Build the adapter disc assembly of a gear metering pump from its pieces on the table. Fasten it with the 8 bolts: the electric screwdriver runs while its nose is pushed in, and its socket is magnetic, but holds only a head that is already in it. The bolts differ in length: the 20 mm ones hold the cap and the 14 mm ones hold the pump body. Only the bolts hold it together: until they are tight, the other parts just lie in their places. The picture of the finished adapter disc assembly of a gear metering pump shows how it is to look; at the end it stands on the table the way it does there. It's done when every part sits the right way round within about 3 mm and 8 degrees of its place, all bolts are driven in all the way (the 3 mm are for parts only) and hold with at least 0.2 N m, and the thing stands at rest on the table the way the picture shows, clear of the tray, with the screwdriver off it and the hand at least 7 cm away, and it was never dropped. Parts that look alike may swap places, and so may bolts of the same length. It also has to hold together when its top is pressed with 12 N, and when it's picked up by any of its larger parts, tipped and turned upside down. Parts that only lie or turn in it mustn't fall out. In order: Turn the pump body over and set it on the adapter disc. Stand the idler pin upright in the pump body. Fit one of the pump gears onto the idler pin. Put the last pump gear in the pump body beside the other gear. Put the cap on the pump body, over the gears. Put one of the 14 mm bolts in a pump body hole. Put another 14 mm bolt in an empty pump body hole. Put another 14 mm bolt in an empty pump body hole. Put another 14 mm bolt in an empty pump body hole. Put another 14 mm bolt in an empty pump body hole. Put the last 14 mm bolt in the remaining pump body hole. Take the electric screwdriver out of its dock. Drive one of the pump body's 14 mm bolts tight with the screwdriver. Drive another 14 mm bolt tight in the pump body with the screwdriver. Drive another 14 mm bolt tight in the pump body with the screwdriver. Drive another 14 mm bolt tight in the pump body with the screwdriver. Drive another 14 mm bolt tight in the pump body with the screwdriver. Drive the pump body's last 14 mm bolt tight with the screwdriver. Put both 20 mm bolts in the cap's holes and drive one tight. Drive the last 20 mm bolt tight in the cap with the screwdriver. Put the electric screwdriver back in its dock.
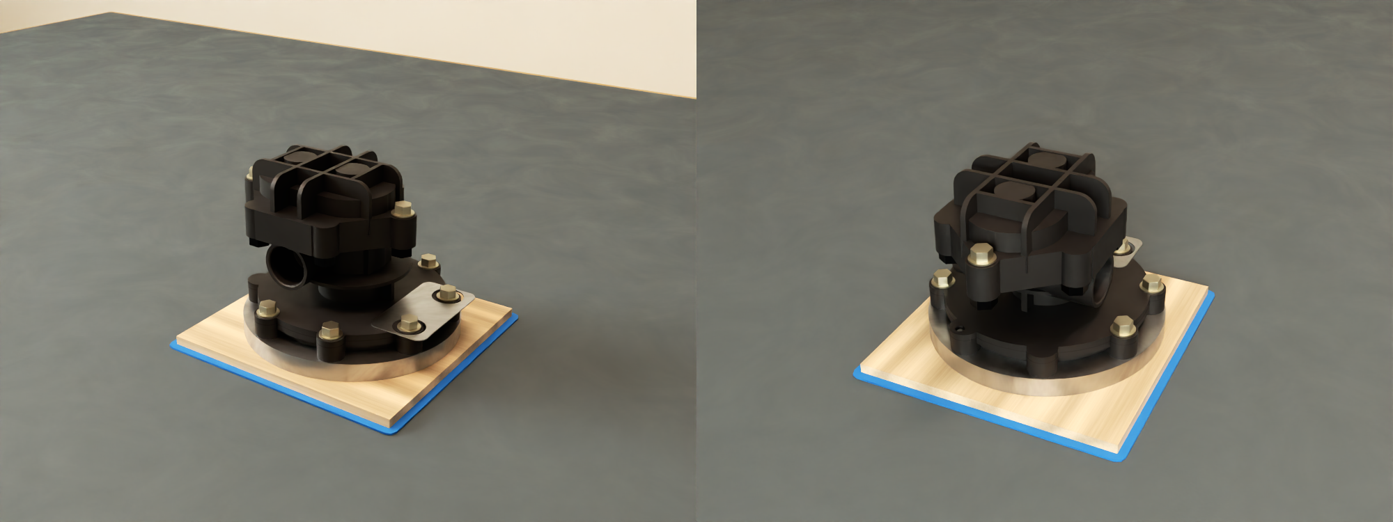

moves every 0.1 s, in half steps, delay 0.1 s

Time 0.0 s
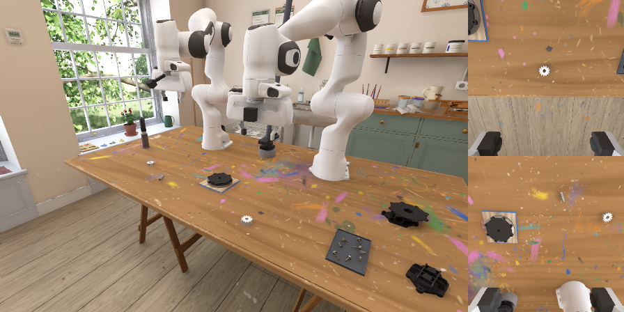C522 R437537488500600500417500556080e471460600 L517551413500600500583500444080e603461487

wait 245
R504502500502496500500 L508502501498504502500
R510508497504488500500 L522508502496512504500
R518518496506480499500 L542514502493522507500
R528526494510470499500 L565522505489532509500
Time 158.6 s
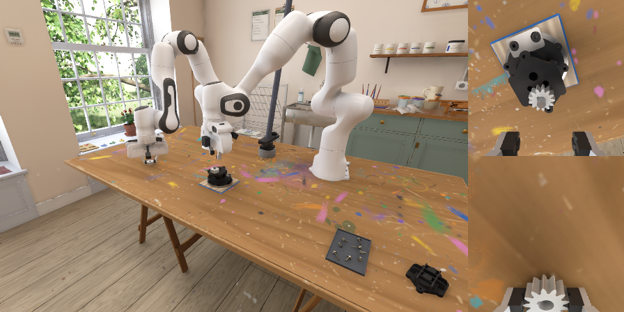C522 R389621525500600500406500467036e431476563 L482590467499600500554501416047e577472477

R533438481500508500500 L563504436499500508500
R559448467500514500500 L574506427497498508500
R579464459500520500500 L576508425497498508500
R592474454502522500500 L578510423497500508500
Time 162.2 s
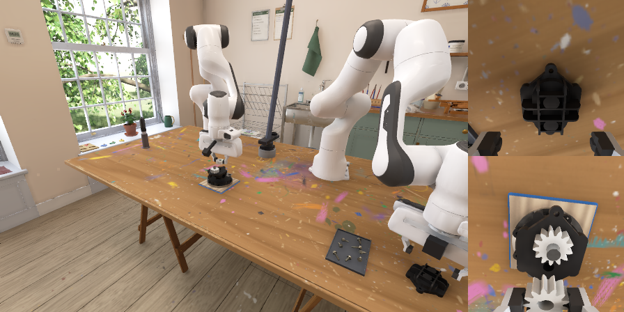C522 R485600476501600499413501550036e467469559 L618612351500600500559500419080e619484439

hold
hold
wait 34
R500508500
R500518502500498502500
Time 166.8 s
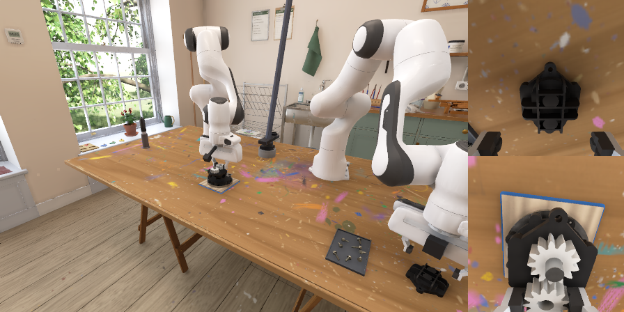C522 R485606476500600500413500549036e468472555 L618611351500600500559500419080e619484439

R498504498
R496502498
R498502496
R498502496
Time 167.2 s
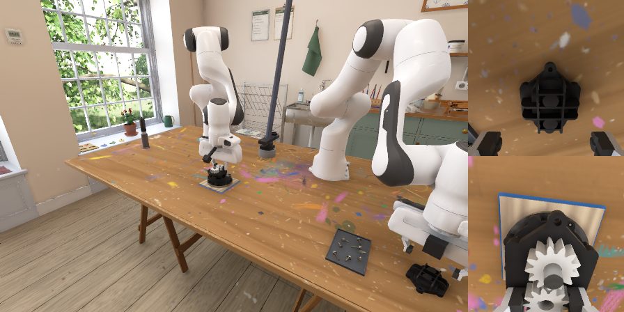C522 R485607476500600500413500549036e467473554 L618611351500600500559500419080e619484439

hold
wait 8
R500502500500500500514
R500502500500500500511
hold
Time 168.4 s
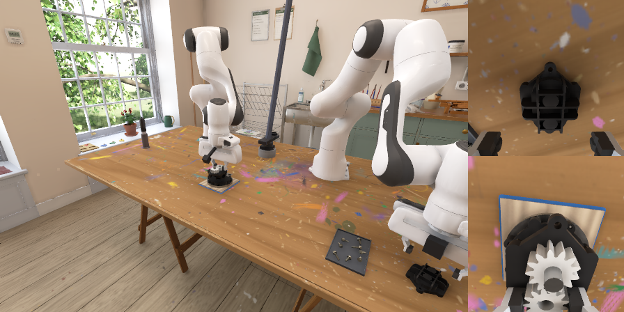C522 R484607475500600499413500549036e467473553 L618611351500600500559500419080e619484439

hold
hold
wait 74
L500502500
R500490500 L502510500
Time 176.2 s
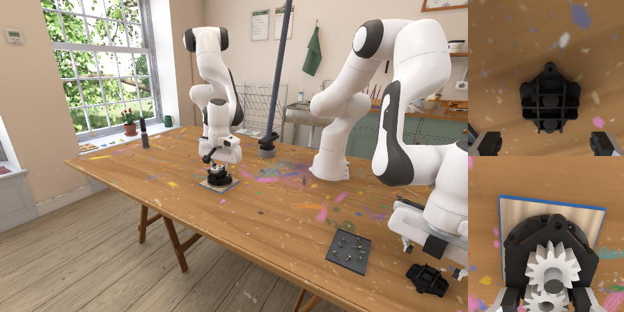C522 R485607475500600499413500549047e467473553 L618611351500600500559500419080e619484439

R500478500 L504524498
R498462500 L506532497
R498450502 L506532497
R498446502 L504528498
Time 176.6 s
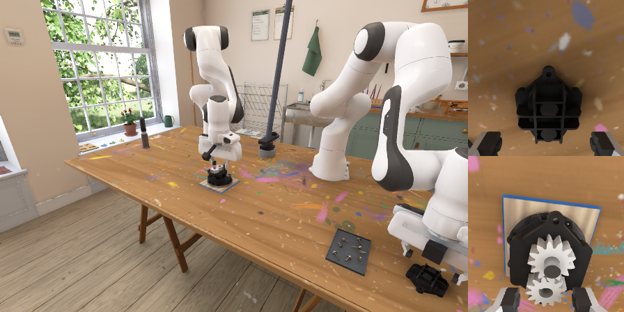C522 R484603475500600499413500549047e467471556 L618616351500600500559500419080e619486437

R500448502 L502530500
R500456500 L500528500
R502466500 L500526500
R502482500 L498516498500500500500
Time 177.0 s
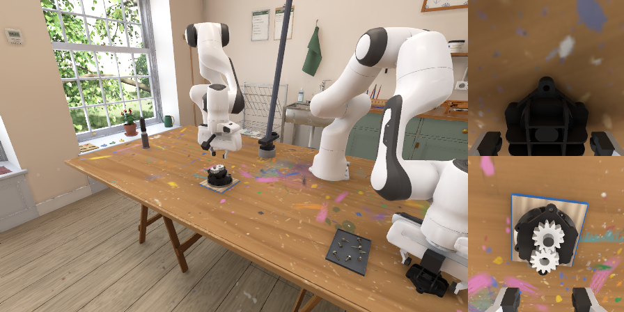C522 R484592476500600499413500549047e468467565 L619622351500600500559500419080e619490433

hold
hold
hold
R500500500
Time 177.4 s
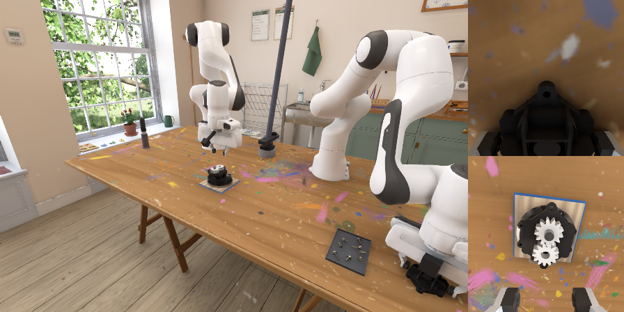C522 R484590476500600499413500549047e468466566 L619624350500600500559500419080e619491432

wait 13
L500500500500500500460
L500500500500500500460
L500500500500500500460
hold
L500500500500500500490
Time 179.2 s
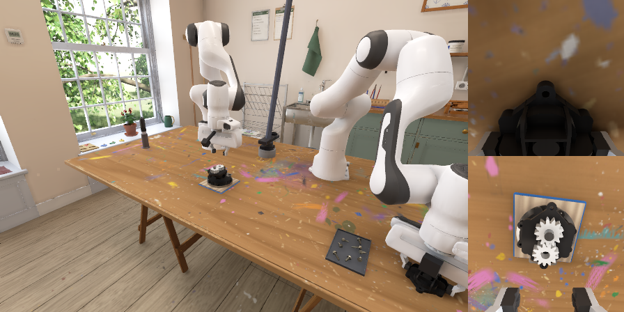C522 R484590476500600499413500549047e468466566 L619624350500600500559500419073e619491432

L500500500500500500490
L500500500500500500490
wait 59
R498498500 L500498500
R489492507500498500500 L500486500
R473484514500494502500 L498468500
R454474524500490504500 L491448507
R439464533501486506500 L478440520
